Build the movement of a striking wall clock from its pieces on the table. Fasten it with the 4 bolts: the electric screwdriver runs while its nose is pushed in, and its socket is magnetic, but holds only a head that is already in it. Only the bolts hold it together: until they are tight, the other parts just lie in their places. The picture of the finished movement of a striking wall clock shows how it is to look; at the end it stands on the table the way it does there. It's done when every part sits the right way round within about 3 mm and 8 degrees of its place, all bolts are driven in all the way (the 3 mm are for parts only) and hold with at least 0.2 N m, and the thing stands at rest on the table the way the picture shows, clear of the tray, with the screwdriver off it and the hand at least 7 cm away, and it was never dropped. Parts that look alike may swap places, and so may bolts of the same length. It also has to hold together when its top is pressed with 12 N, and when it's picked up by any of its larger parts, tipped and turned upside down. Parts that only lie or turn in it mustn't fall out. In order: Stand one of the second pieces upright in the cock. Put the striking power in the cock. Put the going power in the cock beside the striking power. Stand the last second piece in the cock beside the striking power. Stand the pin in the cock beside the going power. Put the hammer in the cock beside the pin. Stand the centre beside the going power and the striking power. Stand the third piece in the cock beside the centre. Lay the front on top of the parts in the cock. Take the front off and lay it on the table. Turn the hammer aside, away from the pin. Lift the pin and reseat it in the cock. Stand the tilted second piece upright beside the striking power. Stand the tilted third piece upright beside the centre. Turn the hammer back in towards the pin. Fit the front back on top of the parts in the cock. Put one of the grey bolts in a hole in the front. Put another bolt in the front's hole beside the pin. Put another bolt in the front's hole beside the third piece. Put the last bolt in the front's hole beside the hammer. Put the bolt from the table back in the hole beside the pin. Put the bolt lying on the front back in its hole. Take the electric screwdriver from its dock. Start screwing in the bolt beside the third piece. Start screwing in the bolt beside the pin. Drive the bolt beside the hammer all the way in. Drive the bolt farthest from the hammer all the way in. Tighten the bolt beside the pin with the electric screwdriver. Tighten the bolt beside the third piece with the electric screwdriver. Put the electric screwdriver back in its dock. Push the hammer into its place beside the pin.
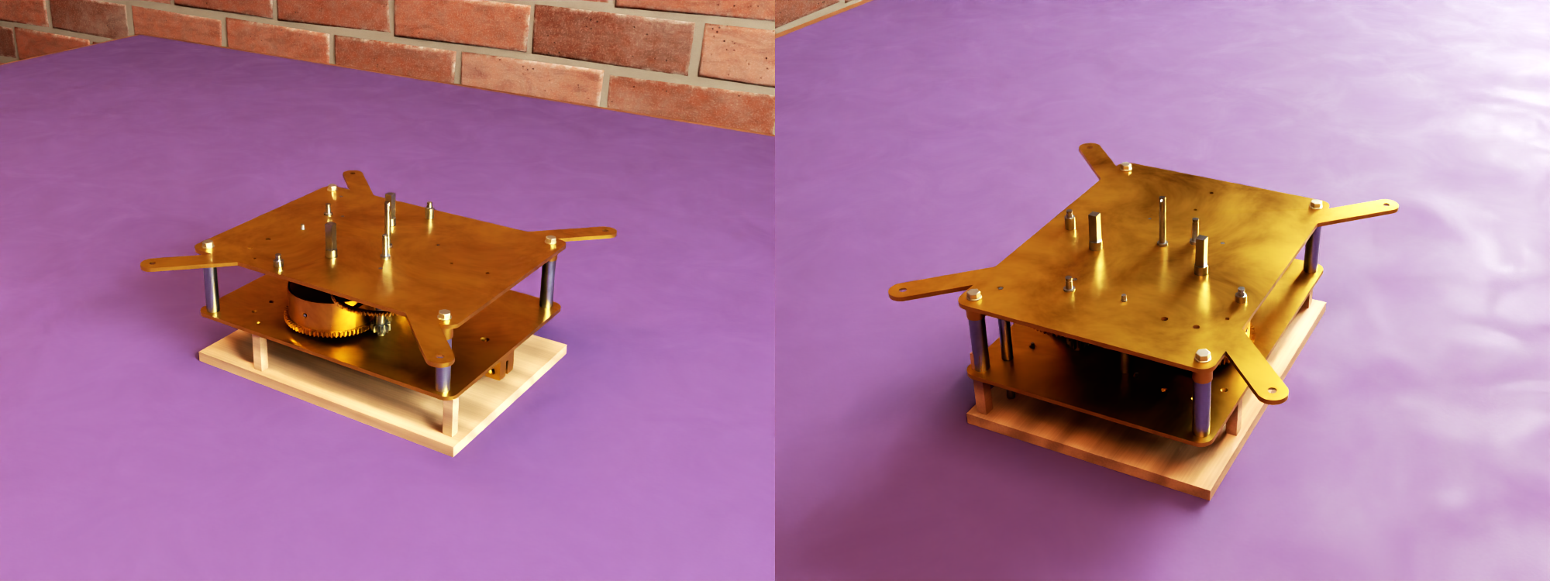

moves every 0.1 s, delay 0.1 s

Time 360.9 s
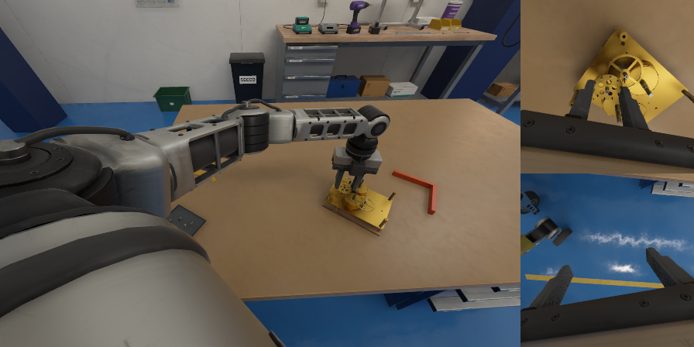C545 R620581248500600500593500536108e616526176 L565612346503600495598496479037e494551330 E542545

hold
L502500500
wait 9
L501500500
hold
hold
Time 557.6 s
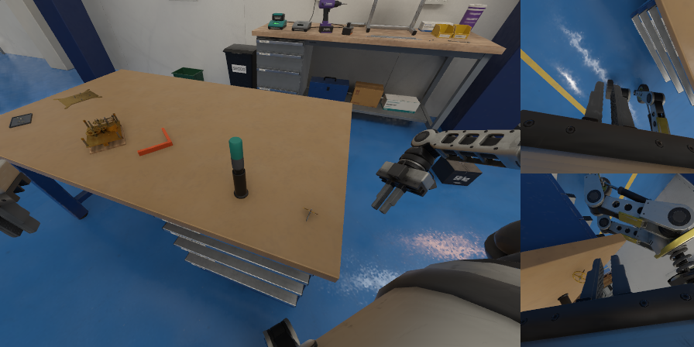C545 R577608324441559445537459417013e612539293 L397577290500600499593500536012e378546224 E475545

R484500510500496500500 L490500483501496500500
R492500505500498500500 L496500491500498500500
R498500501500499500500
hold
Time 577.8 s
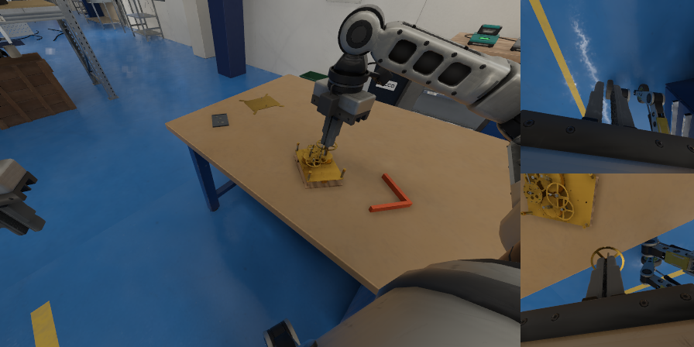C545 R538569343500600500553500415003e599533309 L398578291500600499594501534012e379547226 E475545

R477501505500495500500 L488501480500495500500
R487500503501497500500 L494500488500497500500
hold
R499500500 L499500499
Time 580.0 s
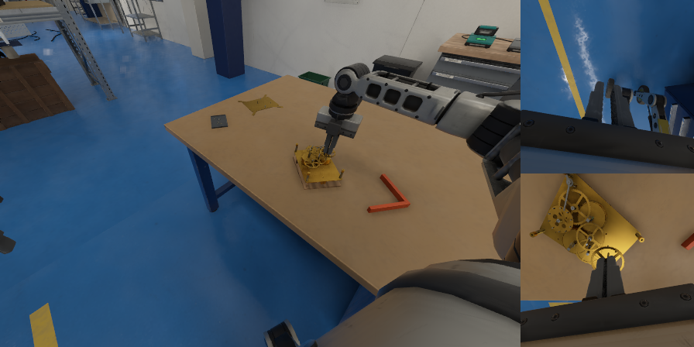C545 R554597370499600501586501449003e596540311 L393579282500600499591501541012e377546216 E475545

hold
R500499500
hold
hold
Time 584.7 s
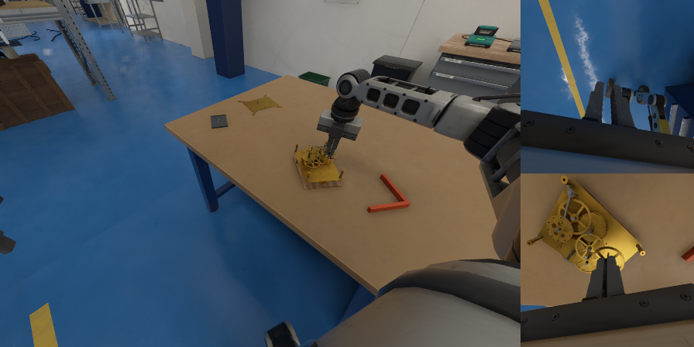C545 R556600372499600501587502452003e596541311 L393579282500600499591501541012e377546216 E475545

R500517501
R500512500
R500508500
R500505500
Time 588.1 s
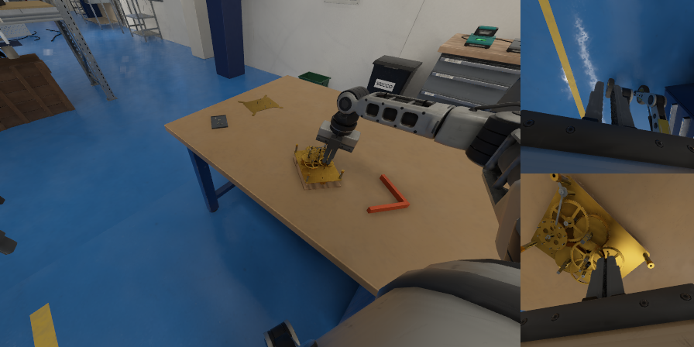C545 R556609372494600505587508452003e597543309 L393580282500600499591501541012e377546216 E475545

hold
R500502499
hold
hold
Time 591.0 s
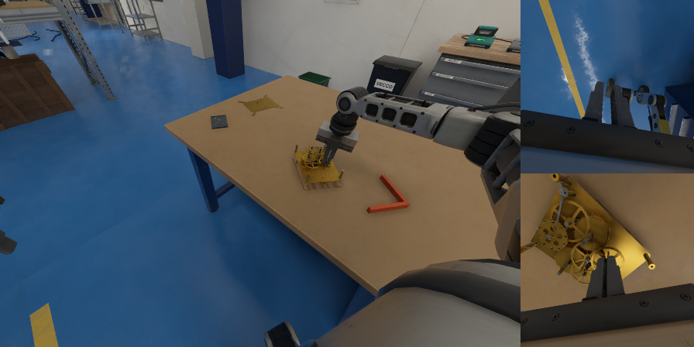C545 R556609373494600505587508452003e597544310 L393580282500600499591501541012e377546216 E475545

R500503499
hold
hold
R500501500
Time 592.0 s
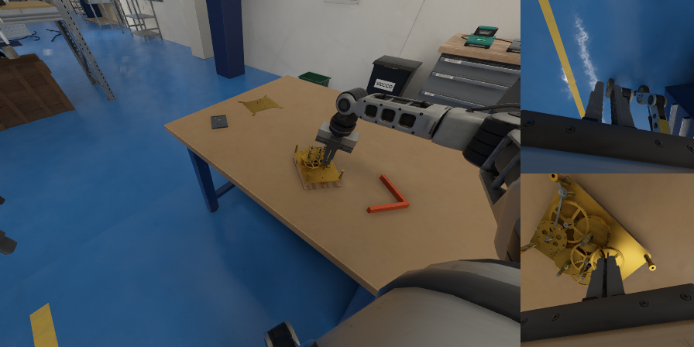C545 R556610373495600504587507452003e596544310 L393580282500600499591501541012e377546216 E475545

R501500502497500498500
hold
R501500500500500499500
hold
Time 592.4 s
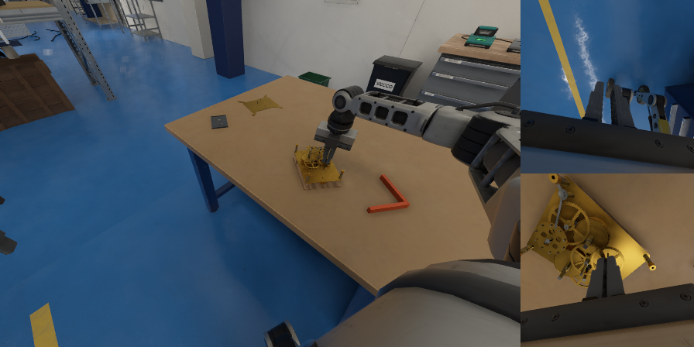C545 R556610373497600500587503452002e594545312 L393580282500600499591501541012e377546216 E475545

hold
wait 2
R500500500
R499500499
hold
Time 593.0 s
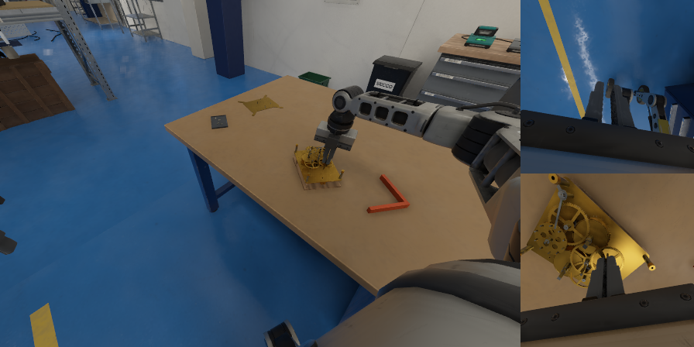C545 R556610373498600501587502452002e594544312 L393580282500600499591501541012e377546216 E475545

hold
hold
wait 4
R499501500
hold
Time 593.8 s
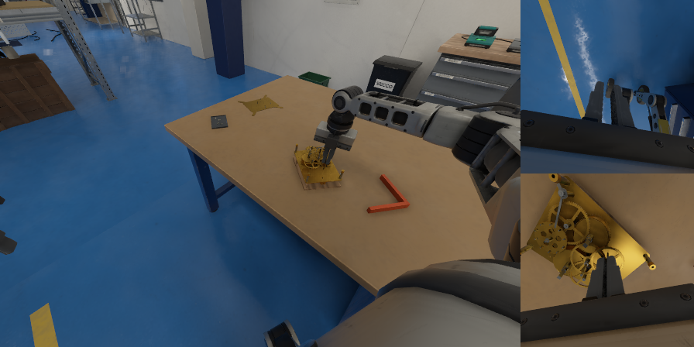C545 R556610373498600501587502452003e594544312 L393580282500600499591501541012e377546216 E475545

hold
hold
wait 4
R500501500500500500515
R500501500500500500506
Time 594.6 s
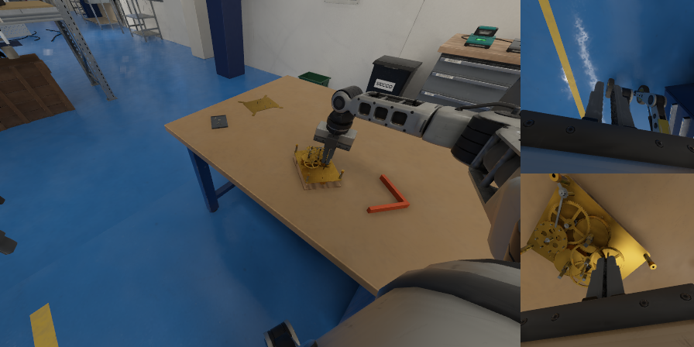C545 R556610373498600501587502452002e594545312 L393580282500600499591501541012e377546216 E475545

hold
hold
hold
hold
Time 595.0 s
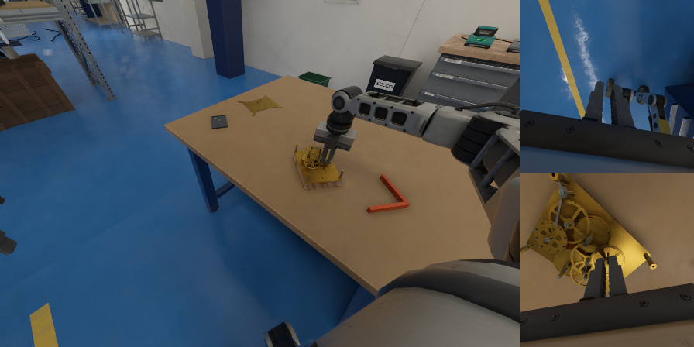C545 R556610373498600501587502452007e594545312 L393580282500600499591501541012e377546216 E475545

R500500500
hold
hold
hold
hold
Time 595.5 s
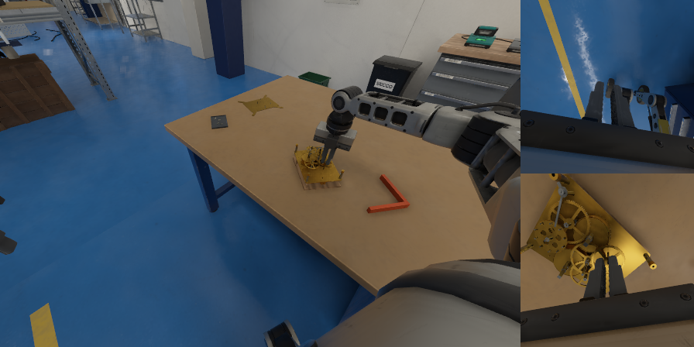C545 R556610373498600501587502452007e594545312 L393580282500600499591501541012e377546216 E475545

hold
hold
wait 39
R500500500500500500497
hold
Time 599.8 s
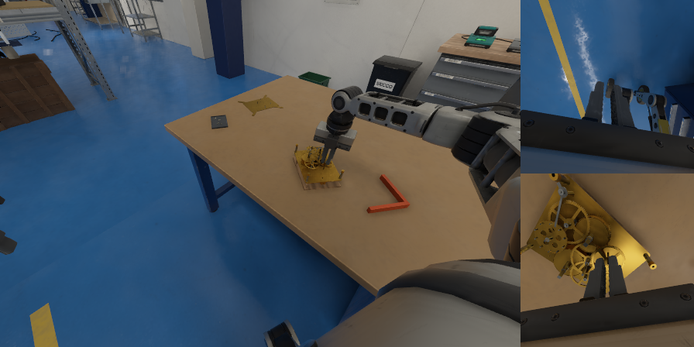C545 R556610373498600501587502452007e594545312 L393580282500600499591501541012e377546216 E475545

hold
hold
hold
hold
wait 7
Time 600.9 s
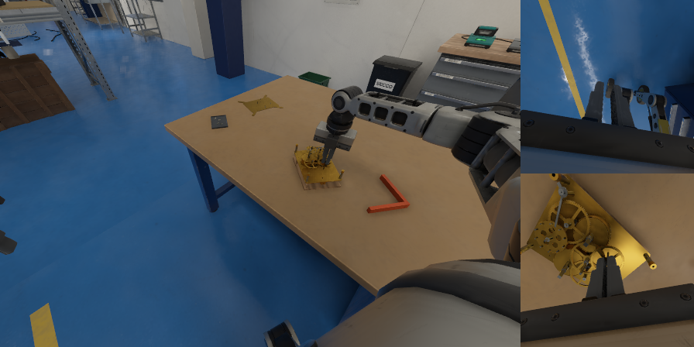C545 R556610373498600501587502452003e594545312 L393580282500600499591501541012e377546216 E475545

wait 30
R501501501499499501500
R502501501498497501500
R501501501498497501500
R501501501498497501500
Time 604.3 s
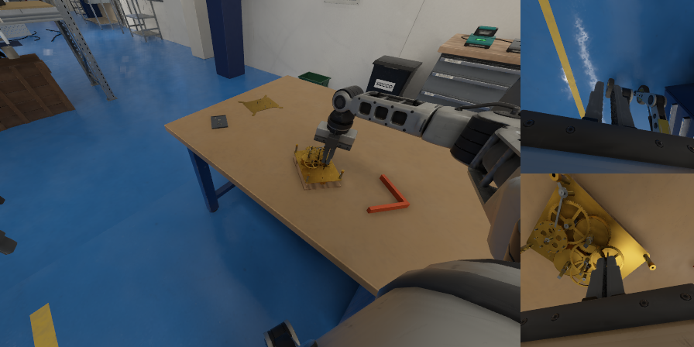C545 R556610373497600499588502453003e593545312 L393580282500600499591501541012e377546216 E475545

hold
hold
hold
hold
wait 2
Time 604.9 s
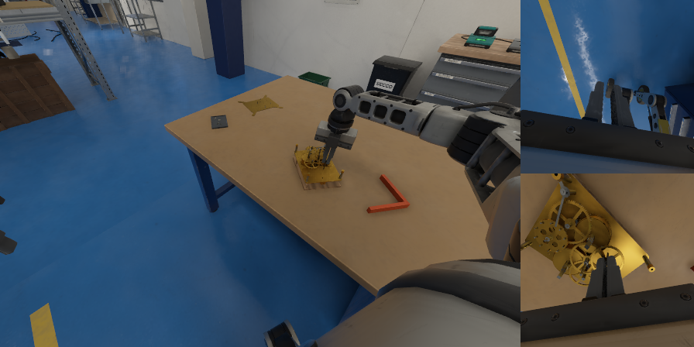C545 R556610373496600497590502456003e593545313 L393580282500600499591501541012e377546216 E475545

hold
R500501500
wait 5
R500501500500500500506
hold
hold
hold
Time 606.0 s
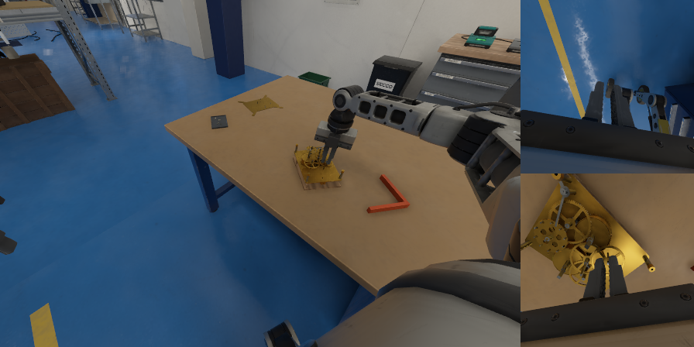C545 R556610373496600497590502456008e593545312 L393580282500600499591501541012e377546216 E475545

hold
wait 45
R500501500500500500497
hold
hold
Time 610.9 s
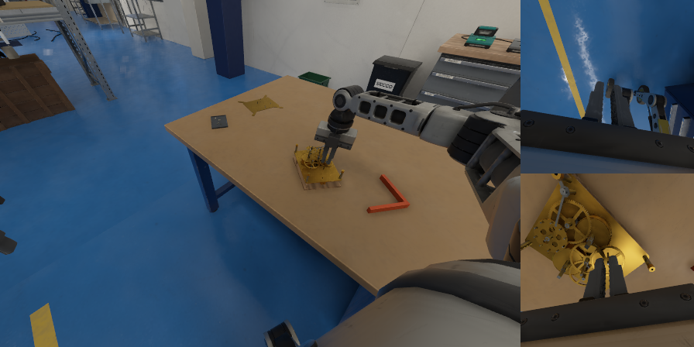C545 R556610373496600497590503456003e593545312 L393580282500600499591501541012e377546216 E475545

hold
hold
hold
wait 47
R501501500500501500506
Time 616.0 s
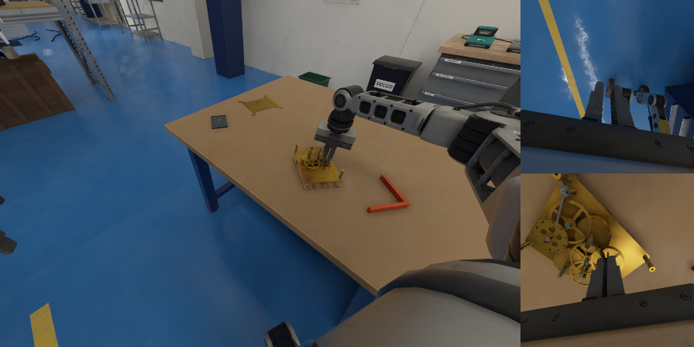C545 R556610373496600497590503456003e593545312 L393580282500600499591501541012e377546216 E475545

hold
hold
hold
hold
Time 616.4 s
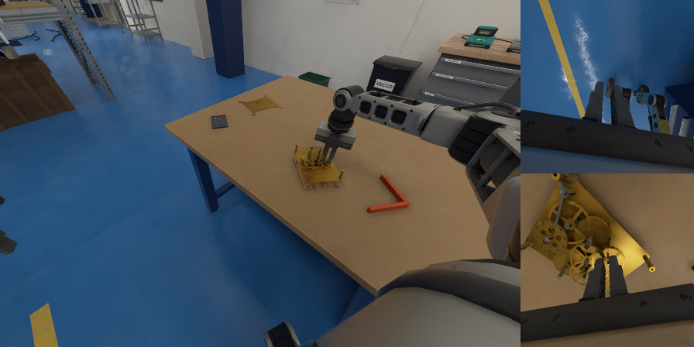C545 R556610373496600498589503455008e593545312 L393580282500600499591501541012e377546216 E475545

hold
hold
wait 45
R500501500500500500497
hold
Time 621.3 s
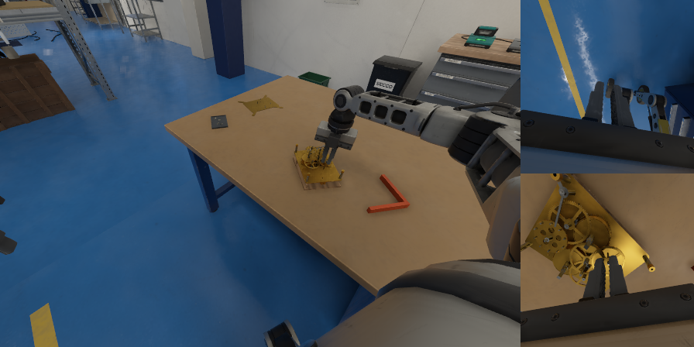C545 R556610373495600498589503455005e593545312 L393580282500600499591501541012e377546216 E475545

hold
hold
hold
hold
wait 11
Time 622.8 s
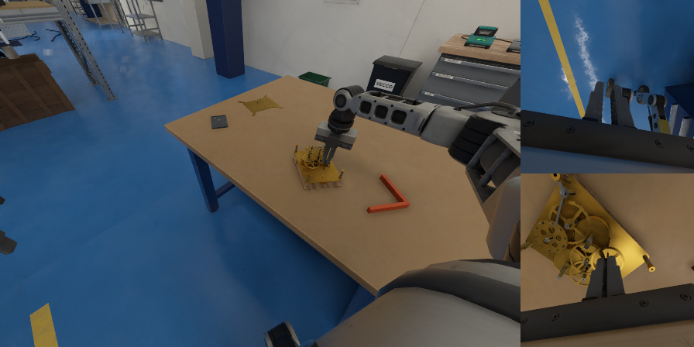C545 R556610373496600498589503455003e593545312 L393580282500600499591501541012e377546216 E475545

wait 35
R500501500499498498500
R500501500497495496500
R499501500497495496500
R499501500498498498500
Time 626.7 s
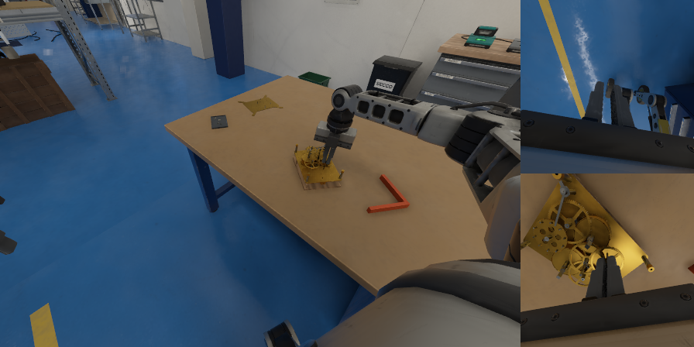C545 R556610373498600496591500458003e591545313 L393580282500600499591501541012e377546216 E475545

hold
hold
hold
hold
R500501500500500500506
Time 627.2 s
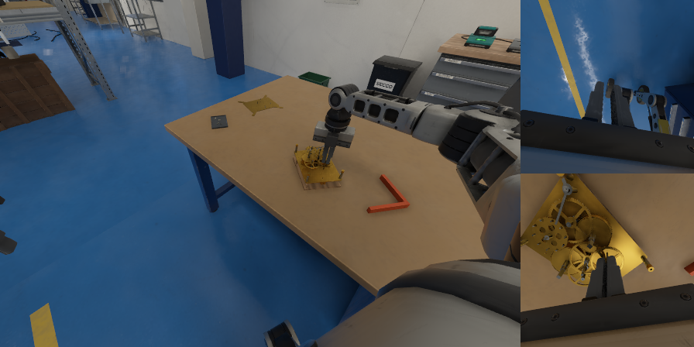C545 R556610373500600494591497459003e590545314 L393580282500600499591501541012e377546216 E475545

hold
hold
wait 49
R500500500500500500497
hold
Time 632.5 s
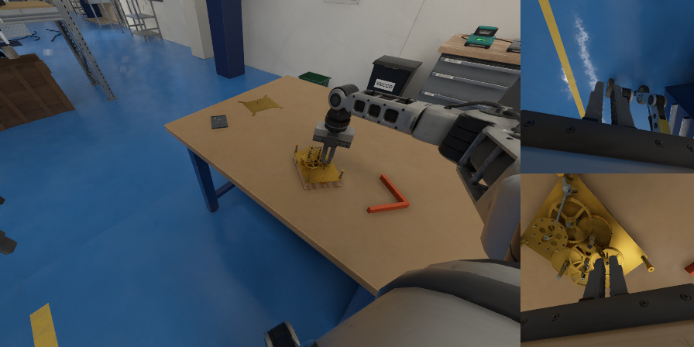C545 R556610373500600494591497459008e590545314 L393580282500600499591501541012e377546216 E475545

R500501499
hold
hold
hold
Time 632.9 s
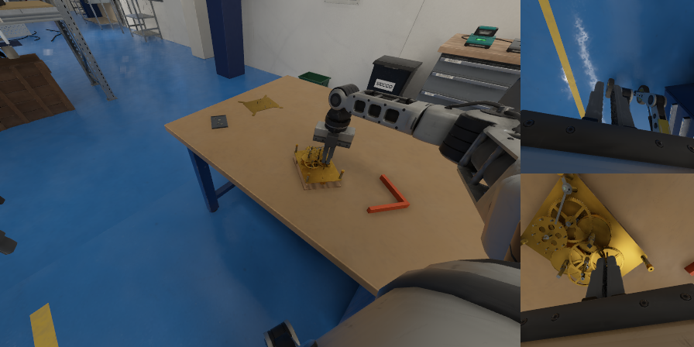C545 R556610373500600494591498459003e590545314 L393580282500600499591501541012e377546216 E475545

hold
hold
hold
hold
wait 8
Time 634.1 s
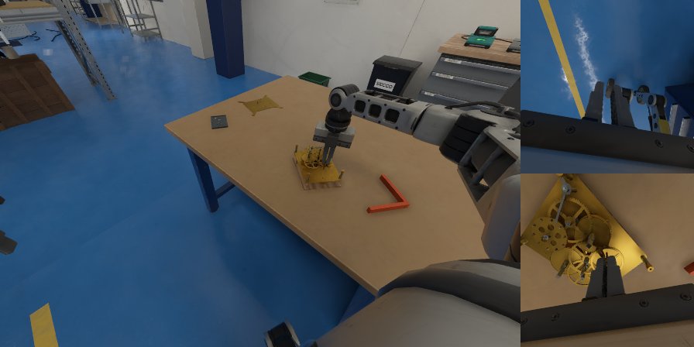C545 R556610373500600494591497459003e590545314 L393580282500600499591501541012e377546216 E475545

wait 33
R500501500502498500500
R500501500504496501500
R500501499504495501500
R500500499504496501500
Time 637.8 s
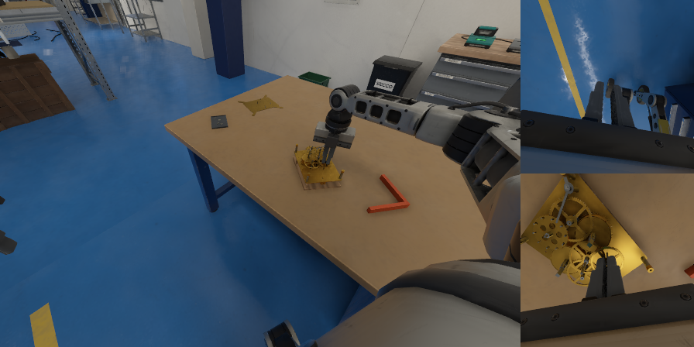C545 R556610373500600497592499462003e592545313 L393580282500600499591501541012e377546216 E475545

hold
R499500500501499500500
hold
hold
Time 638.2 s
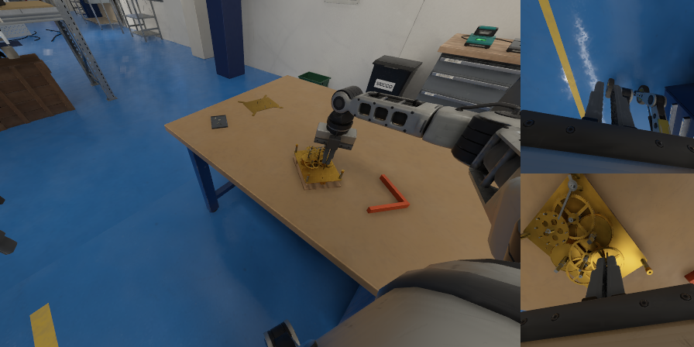C545 R556610373499600501594501466003e594545312 L393580282500600499591501541012e377546216 E475545

hold
R500500500500500500506
hold
hold
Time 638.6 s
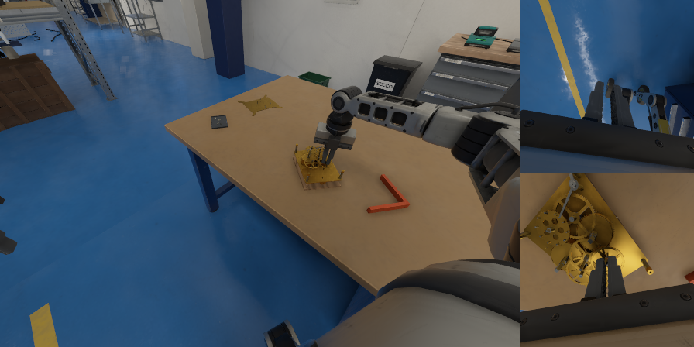C545 R556610373499600501594501466008e594545312 L393580282500600499591501541012e377546216 E475545

hold
hold
hold
hold
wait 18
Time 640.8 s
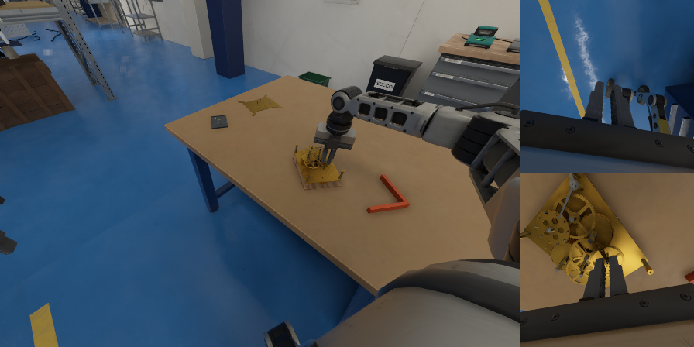C545 R556610373499600501594501466008e594545312 L393580282500600499591501541012e377546216 E475545

hold
hold
hold
hold
hold
hold
hold
hold
hold
hold
hold
hold
hold
hold
hold
hold
hold
hold
hold
hold
hold
hold
hold
hold
hold
R500500500500500500497
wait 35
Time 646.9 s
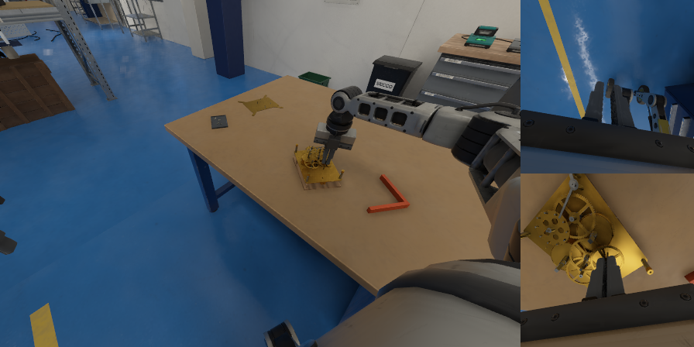C545 R556610373499600501594501466003e594545312 L393580282500600499591501541012e377546216 E475545

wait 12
R500501500498497501500
R500501501497495502500
R500501501497496501500
R500501500
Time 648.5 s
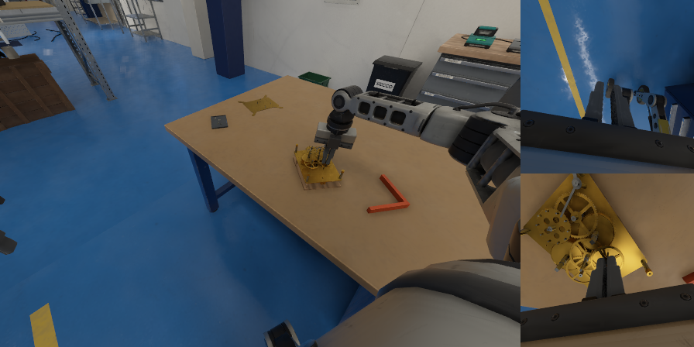C545 R556610373497600498595502470003e593545312 L393580282500600499591501541012e377546216 E475545

hold
hold
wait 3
R501501500
hold
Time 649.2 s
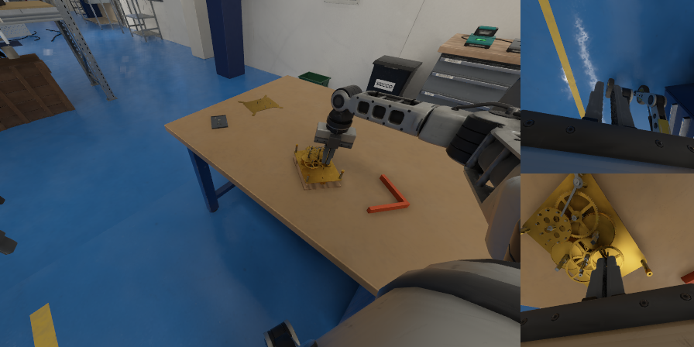C545 R556610373498600497596501471003e592545313 L393580282500600499591501541012e377546216 E475545

hold
hold
hold
hold
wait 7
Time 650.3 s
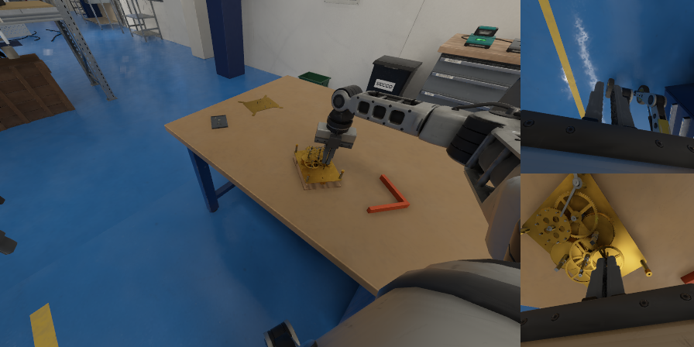C545 R556610373498600497596502471003e593545313 L393580282500600499591501541012e377546216 E475545

hold
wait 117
R501501499502500501500
R501500499504500502500
R501499499505500502500
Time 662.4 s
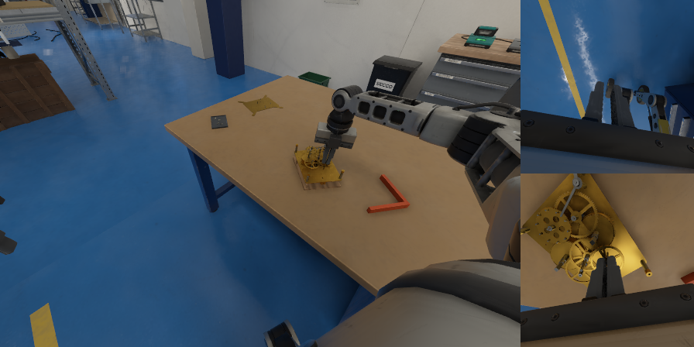C545 R556610373497600499596502471003e593545312 L393580282500600499591501541012e377546216 E475545

R501499499504500501500
R501497499
R501496499
R500491499
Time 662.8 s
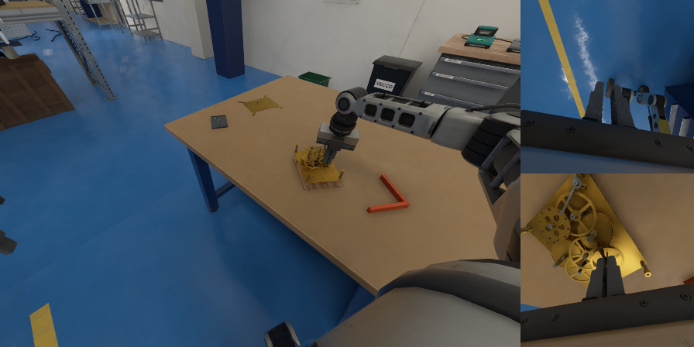C545 R557610373495600504596506471003e597544310 L393580282500600499591501541012e377546216 E475545

R499485499
R499479499
R500477498
R500484499
